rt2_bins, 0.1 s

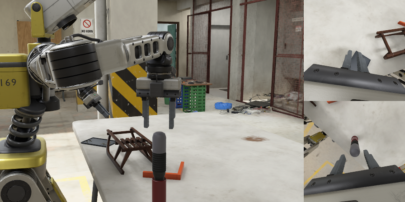R 312 -345 249, 0 0 -100, 87 -50 0, 56. L 312 386 131, 62 -28 -73, -40 -91 1, 17. Base. Camera 22 -1134 447, 32 93 -16, 95 -32 0

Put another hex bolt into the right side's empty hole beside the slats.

0 128 128 128 128 128 128 125 129 125 127 126 125 114 216 128 128 128
